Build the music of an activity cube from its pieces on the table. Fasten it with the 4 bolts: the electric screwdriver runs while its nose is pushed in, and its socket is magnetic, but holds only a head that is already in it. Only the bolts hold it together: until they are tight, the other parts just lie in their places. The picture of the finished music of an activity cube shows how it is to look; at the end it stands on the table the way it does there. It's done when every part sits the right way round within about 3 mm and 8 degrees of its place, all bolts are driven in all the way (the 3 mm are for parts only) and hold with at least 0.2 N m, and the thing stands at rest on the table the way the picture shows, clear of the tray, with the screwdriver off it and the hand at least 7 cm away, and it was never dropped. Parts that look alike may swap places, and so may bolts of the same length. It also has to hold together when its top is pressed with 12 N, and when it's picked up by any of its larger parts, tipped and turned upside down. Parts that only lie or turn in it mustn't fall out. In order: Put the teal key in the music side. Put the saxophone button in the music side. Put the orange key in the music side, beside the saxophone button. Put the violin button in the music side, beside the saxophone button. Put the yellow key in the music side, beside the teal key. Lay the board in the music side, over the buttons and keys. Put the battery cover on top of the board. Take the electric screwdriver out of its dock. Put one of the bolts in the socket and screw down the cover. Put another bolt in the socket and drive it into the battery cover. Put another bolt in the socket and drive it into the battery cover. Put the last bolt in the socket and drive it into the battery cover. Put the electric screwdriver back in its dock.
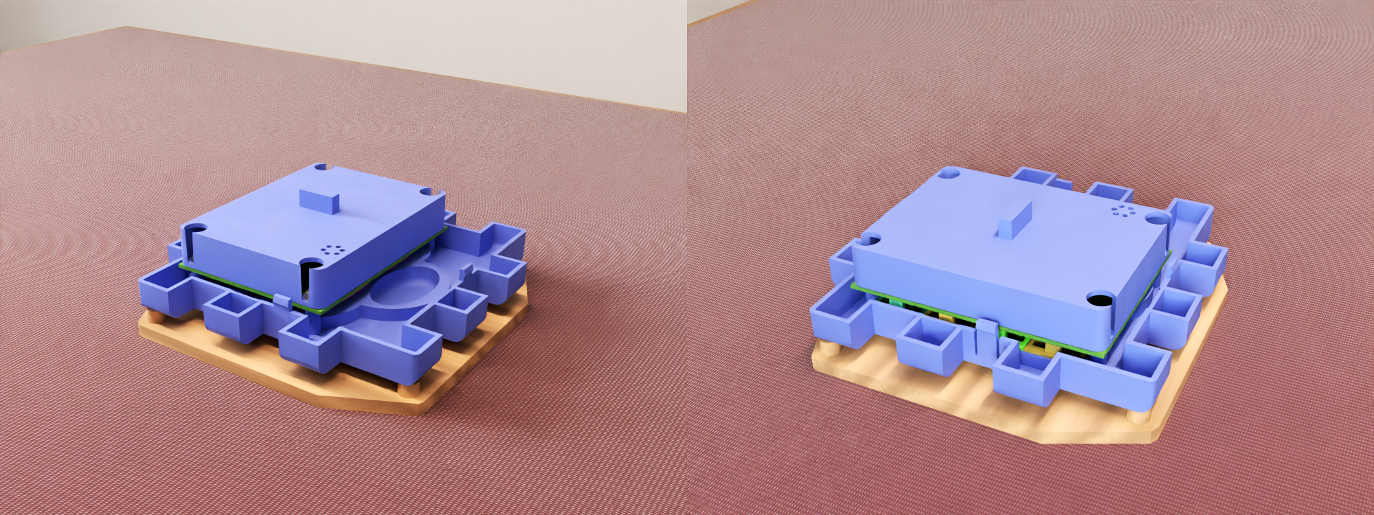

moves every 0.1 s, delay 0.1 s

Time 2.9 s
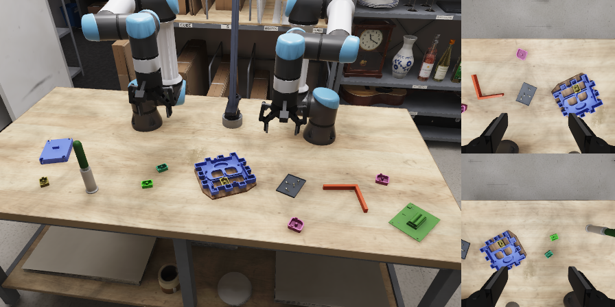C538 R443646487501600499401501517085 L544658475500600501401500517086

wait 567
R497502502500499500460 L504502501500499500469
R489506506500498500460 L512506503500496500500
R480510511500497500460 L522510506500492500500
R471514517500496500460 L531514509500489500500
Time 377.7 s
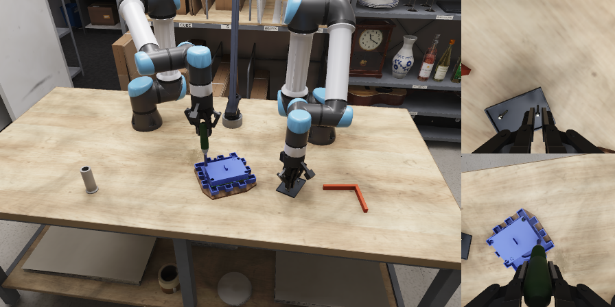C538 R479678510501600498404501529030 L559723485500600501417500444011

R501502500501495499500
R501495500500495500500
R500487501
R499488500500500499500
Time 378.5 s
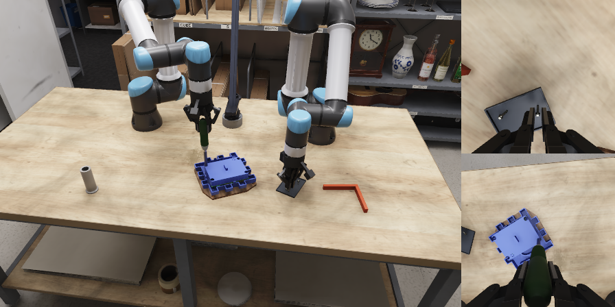C538 R479674509501600498403502524030 L559723485500600501417500444011

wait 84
L500500500500500500497
L500502500500500500505
L500504500
L500506500
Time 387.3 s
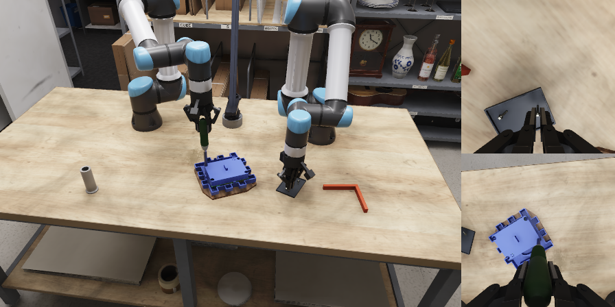C538 R479674509501600498403502524030 L559723485500600501417500444006

L500506499500501500500
L501505499
L501505500
L500505501
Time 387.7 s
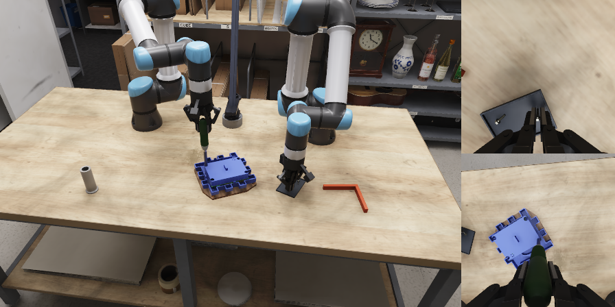C538 R479674509501600498403502524030 L559726484500600501416500445006

L499505501
L499503502
L498501504
L497499504
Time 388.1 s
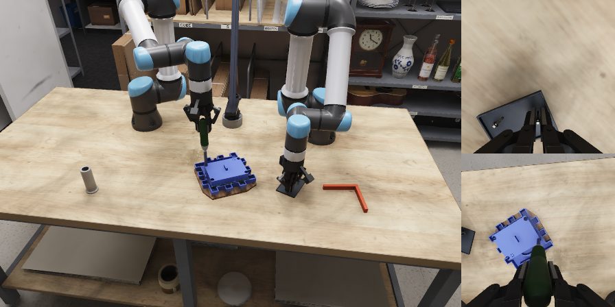C538 R479674509501600498403502524030 L559728485500600501416500445006

L496500504
L497500504
L497500504
L498501502
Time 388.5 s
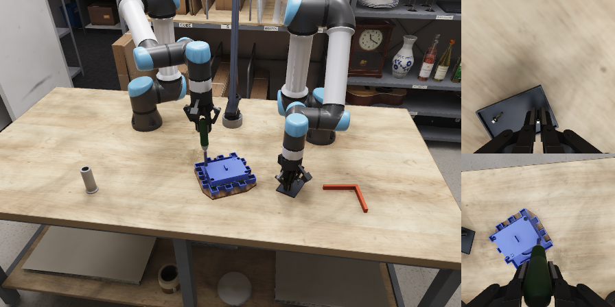C538 R479674509501600498403502524030 L557728487500600501416500445006

L500503500
L501504499
hold
L500500500
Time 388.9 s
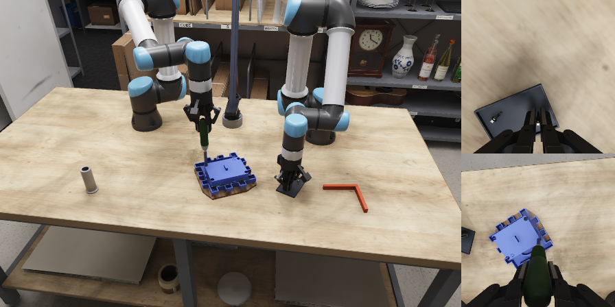C538 R479674509501600498403502524030 L557729487500600501416500445006

hold
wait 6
L500500500500500500494
hold
hold
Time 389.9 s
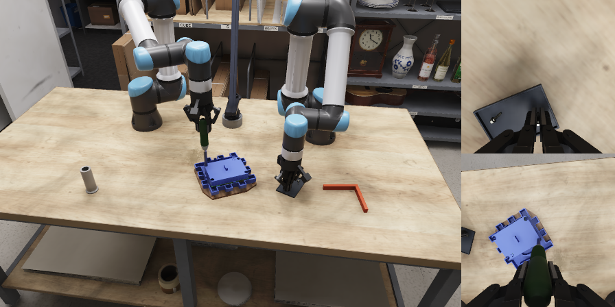C538 R479674509501600498403502524030 L557729487500600501416500445003

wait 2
L500496500
L499492500
L499489500
L500488501
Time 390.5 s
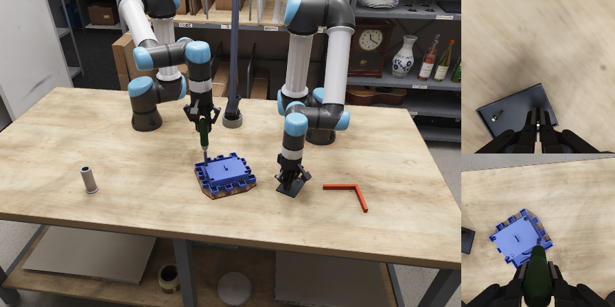C538 R479674509501600498403502524030 L557727487500600501416500445003

L501488500
L501489500
L500493500
L500497500
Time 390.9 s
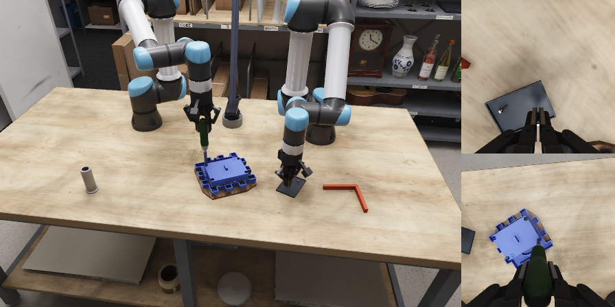C538 R479674509501600498403502524030 L557722487499600501416500445003

hold
hold
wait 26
R500493500 L500494500
R500484501 L500485500
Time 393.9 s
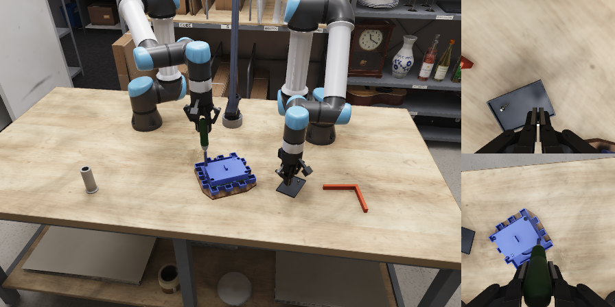C538 R479674509501600498403502524030 L557721487500600501416500445003

R504472500499499499500 L497473499503499502500
R509462499497499498500 L491464499508498507500
R520461500493497494500 L481466498514497512500
R535468502488495489500 L472478497521497517500
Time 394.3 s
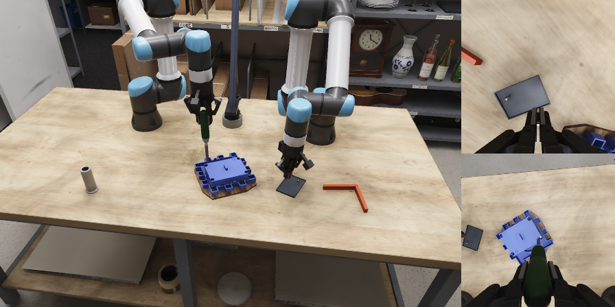C538 R481663509503600496403504523030 L555711487495600506417499444003

R544473504484493487500 L468486497525496520500
R546473505482493486500 L467488497526495521500
R544478503483494486500 L468488497526495521500
R541487500485494488500 L469489498526496520500
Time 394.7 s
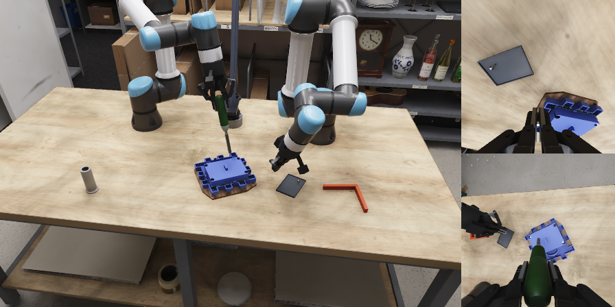C538 R498651510520595475403523511030 L543702487471589536421498439003

R530500496489496492500 L475491498521497516500
R518510493494498495500 L482493498515498512500
R508511494 L490496499509498507500
R503506497 L496499499504499503500
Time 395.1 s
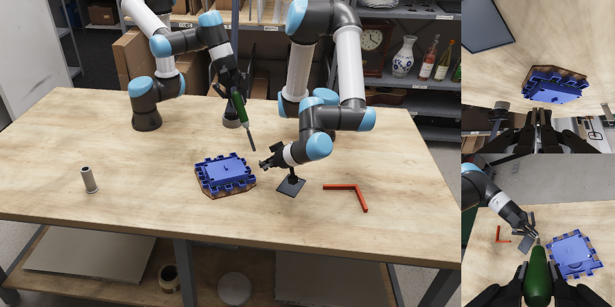C538 R511649509532587462406535501030 L532698486451566558424501435003

L499500500
hold
R499499500 L500500500
hold
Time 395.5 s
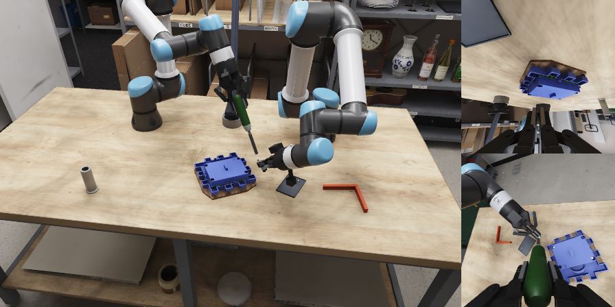C538 R512651508533586462407536501030 L531697486449562559425501434003

R500499500
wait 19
R500500500 L500499500
R501502499 L500497501
R502503498 L500495502
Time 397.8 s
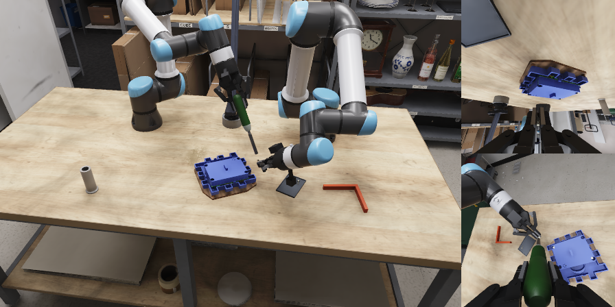C538 R512651508533586462407536501030 L531697486449562559425501434003

R502504498 L499494503
R502504498 L499494503
L499494502
L499495501
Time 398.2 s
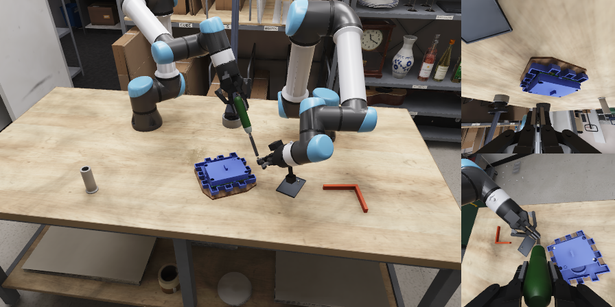C538 R513653507533586462407536501030 L530695487449562559425501434003

L499495501
R500501500499498501500 L498496502
R500502500498494502500
R500502500496488504500 L499498501
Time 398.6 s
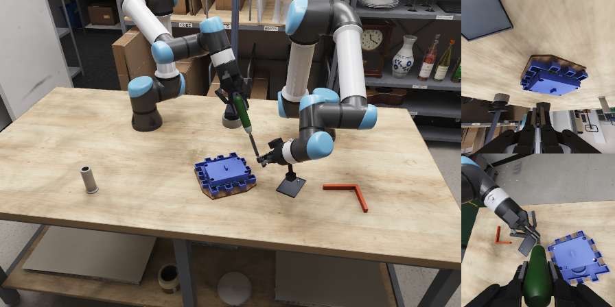C538 R513652507533586462406535499030 L530693487449563559425501434003

R500503499493482507500
R500503499491477509500 L499498500
R500503499490473511500
R500502499489470512500
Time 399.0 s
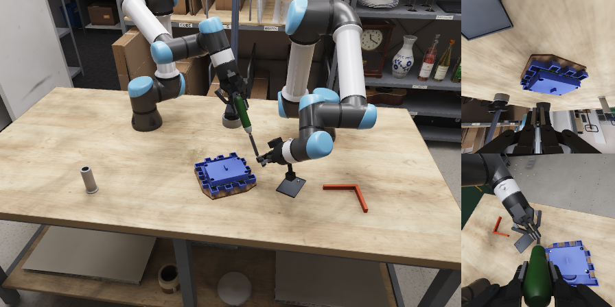C538 R513652507534586462407525473030 L530693488449563559425501434003

R500502499488469512500
R500502500488470511500
R500502499490474510500
R500502499492478509500
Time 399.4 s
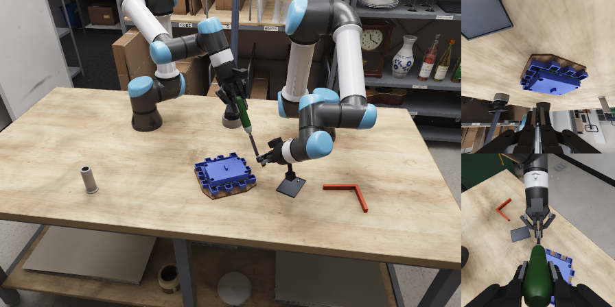C538 R513652507535586463426501433030 L530693488450563559425501434003

R500502499494485506500
hold
R500502499500502499500
R500502499503507497500
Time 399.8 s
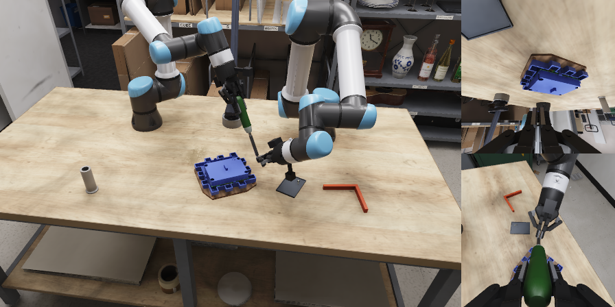C538 R512653507535587464443489418030 L530693488449563559425501434003

R501502499504510496500
R501502499503509496500
R500502500501505498500
hold
